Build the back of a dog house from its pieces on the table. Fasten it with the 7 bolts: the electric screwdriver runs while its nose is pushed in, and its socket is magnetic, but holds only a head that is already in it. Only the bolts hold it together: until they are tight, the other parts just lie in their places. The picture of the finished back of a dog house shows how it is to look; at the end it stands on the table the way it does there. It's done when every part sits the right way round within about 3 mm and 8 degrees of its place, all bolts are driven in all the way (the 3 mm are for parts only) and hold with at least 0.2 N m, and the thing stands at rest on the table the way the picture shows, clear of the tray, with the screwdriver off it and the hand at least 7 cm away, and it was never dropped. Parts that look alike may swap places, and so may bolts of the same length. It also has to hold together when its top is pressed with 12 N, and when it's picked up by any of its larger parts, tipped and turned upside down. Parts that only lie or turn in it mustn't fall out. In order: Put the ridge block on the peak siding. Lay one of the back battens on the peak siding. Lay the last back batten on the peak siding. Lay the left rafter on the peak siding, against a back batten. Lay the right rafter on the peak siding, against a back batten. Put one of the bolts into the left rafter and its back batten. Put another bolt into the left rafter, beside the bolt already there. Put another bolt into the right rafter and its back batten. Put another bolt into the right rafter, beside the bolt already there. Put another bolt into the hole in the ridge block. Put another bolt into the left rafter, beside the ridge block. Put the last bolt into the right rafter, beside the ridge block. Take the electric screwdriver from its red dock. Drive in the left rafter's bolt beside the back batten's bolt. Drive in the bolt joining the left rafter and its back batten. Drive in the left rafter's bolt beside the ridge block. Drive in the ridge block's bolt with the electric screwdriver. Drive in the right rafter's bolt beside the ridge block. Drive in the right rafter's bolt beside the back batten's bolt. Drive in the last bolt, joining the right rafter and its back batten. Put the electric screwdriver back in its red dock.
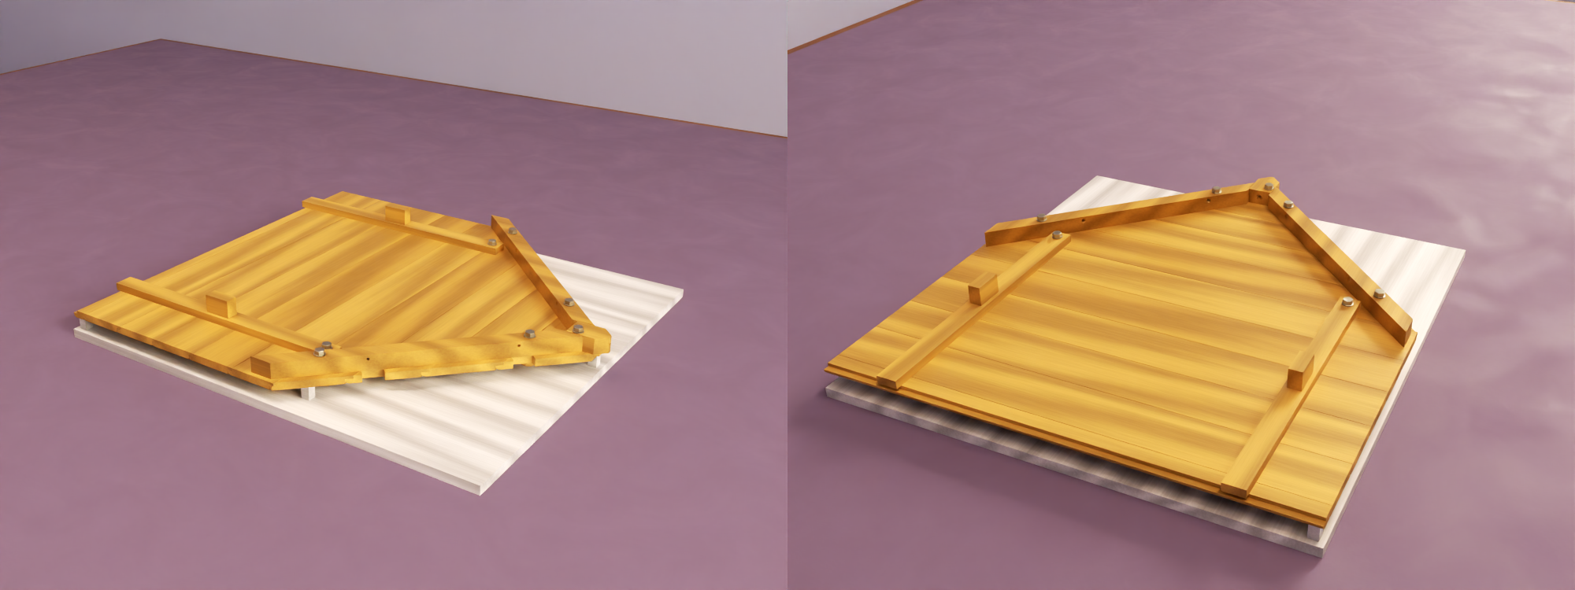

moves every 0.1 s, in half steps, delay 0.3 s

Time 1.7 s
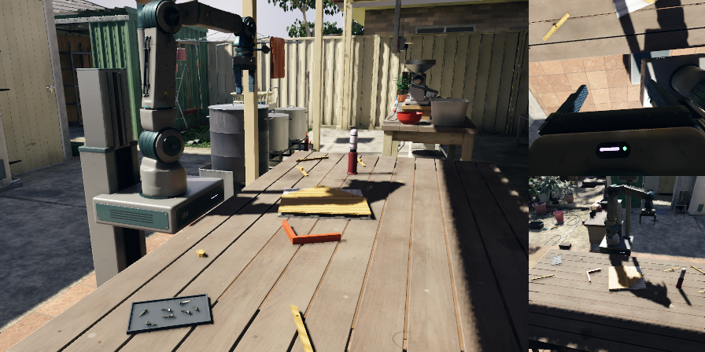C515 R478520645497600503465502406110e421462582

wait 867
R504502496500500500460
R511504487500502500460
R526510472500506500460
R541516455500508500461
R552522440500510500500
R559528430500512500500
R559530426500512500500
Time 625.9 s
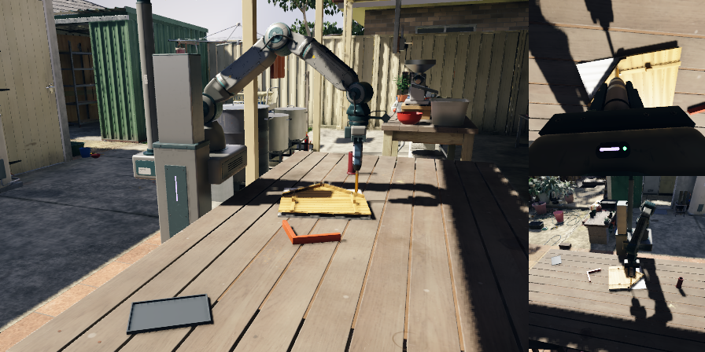C515 R574576589498600503480503402032e513475634

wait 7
R498508500
R498510500
hold
R500510500
hold
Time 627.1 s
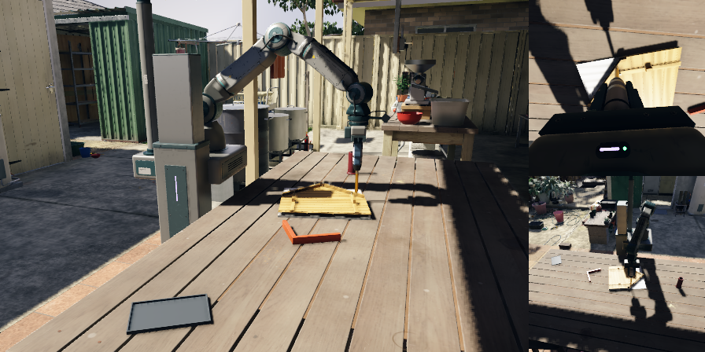C515 R574576589498600503480503402032e513475634

hold
hold
R500510500
hold
R500510500
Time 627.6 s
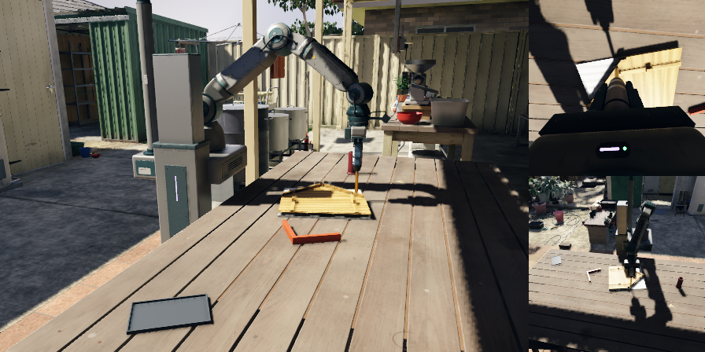C515 R574577589498600503480503402032e514475634

hold
R498510500
hold
R500510500
hold
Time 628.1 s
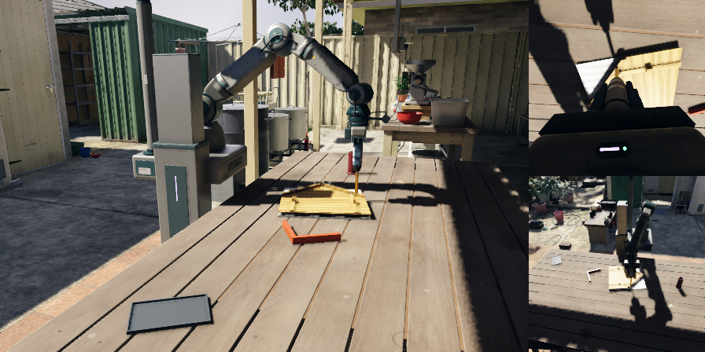C515 R574577589498600503480503402032e514476634

R500512500
hold
hold
hold
hold
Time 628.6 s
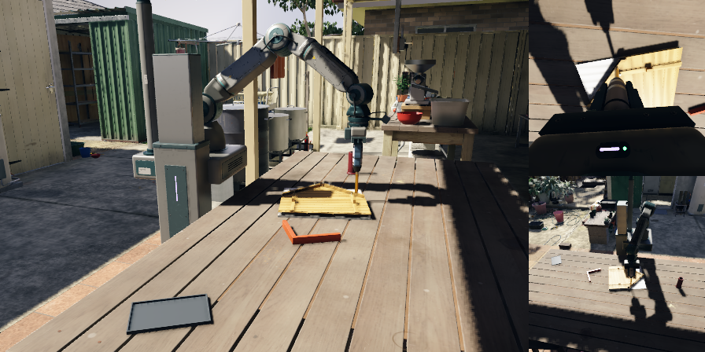C515 R574577588498600503480503402032e514476634

hold
hold
R498512500
hold
hold
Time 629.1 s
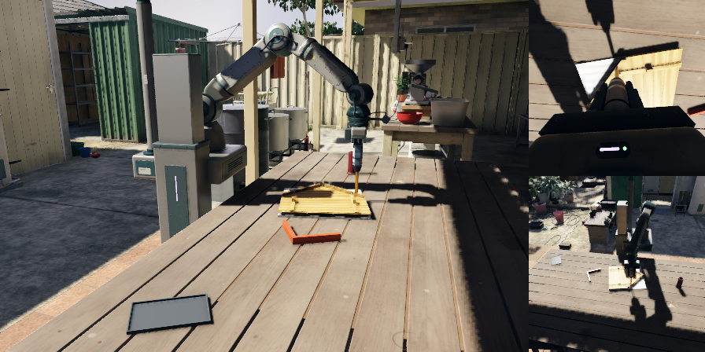C515 R574577588498600503481503402032e514476634

hold
hold
hold
hold
hold
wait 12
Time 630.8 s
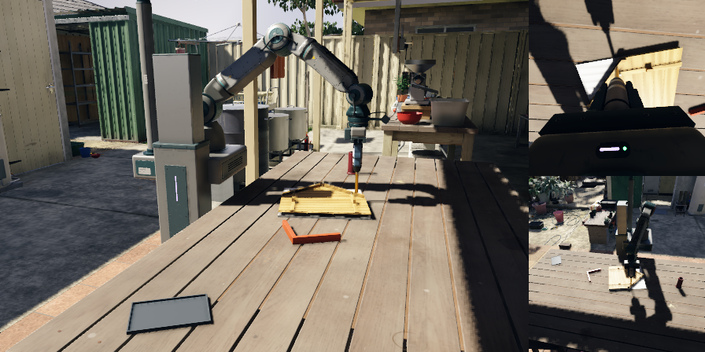C515 R574577589498600503480503402032e514476634

hold
hold
hold
hold
hold
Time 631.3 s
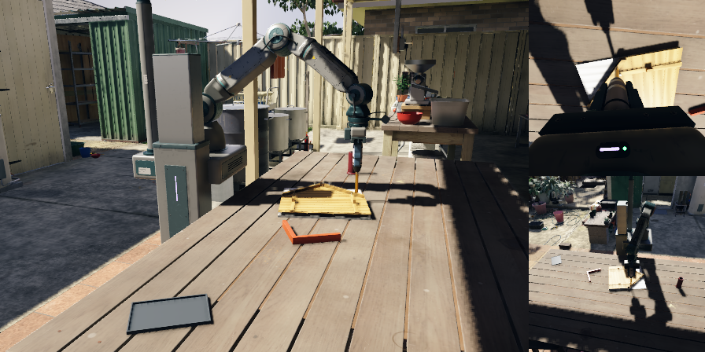C515 R574577589498600503480503402032e514476634

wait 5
R500510500
R500506500
R500504500
R498500500
R498500502498500500500
R496502504494500498500
R495504510488500497500
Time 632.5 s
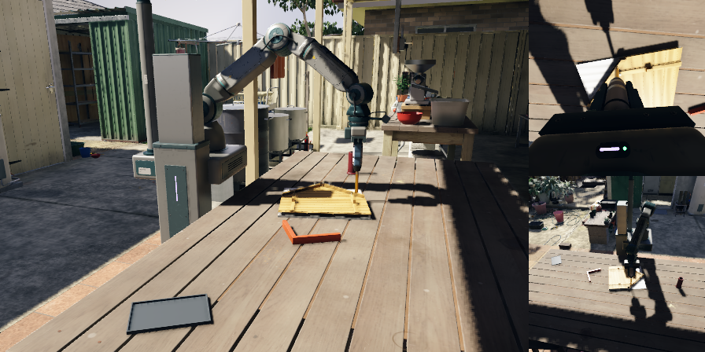C515 R574577589498600503480503402032e514476634

R493504517479500493500
R492506523473500492500
R490506525471502492500
R490510525469500490500
R490510525469500490500
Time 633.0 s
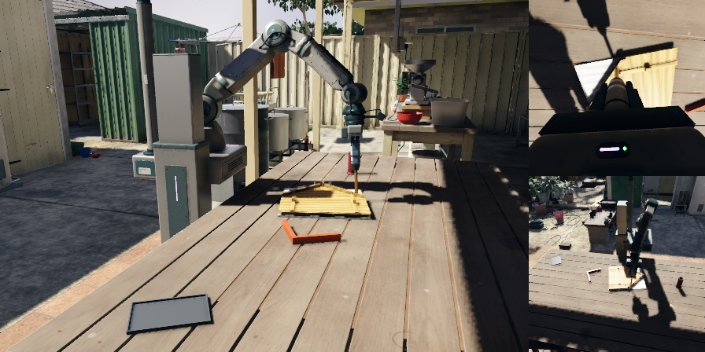C515 R573576592502600491480492402032e512472640

R492510523473500492500
R493510515484500495500
R497504508490500497500
R498500504
R498494502
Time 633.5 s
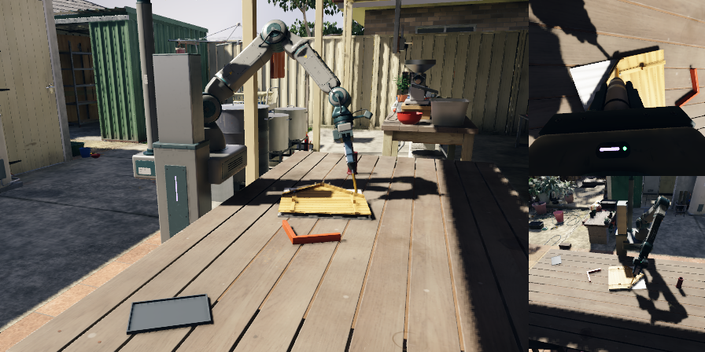C515 R571578599511593465478468408032e510470661

R498488500
R498486500
hold
hold
hold
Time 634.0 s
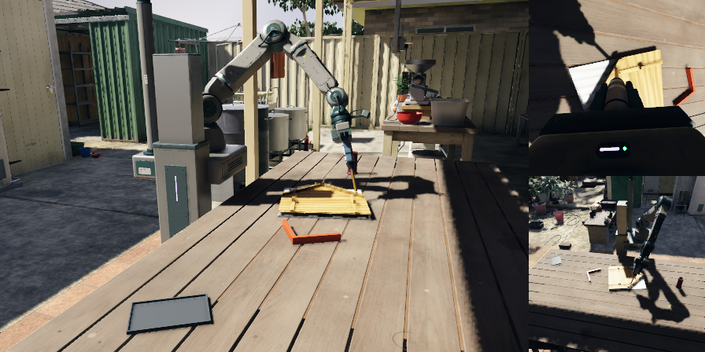C515 R570576600511592463477466409032e509471665

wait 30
R500496500
R500492498502502500500
R502486494506506502500
R503482486516512503500
R506478477524518504500
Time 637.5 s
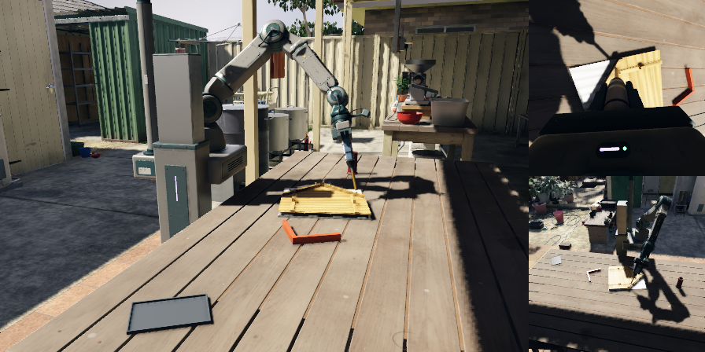C515 R570576600511592462478466409032e509470666

R506480468532524506500
R505486464536530505500
R503492464536530505500
R504496468532526506500
R500502476524518504500
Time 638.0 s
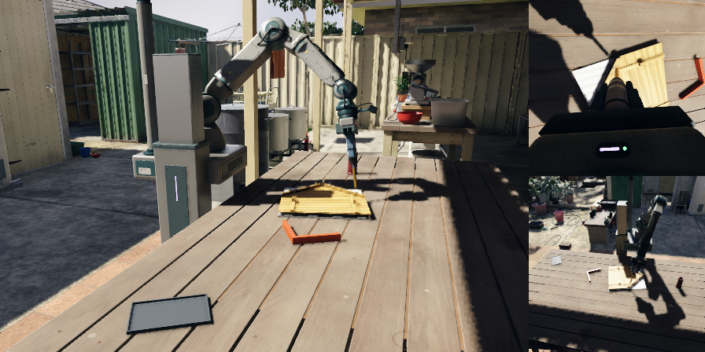C515 R571572595504597478466480408032e510469654

R499506484514510501500
R497504492506504500500
hold
hold
hold
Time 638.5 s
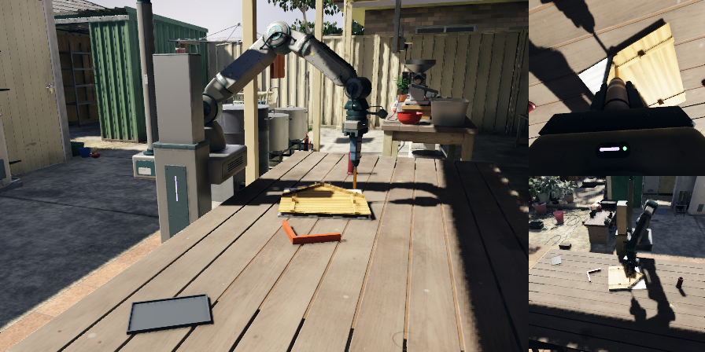C515 R571572587498600503449501414032e513474638

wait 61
R498500500
R492504503
R490508503
R492510503
R496508500
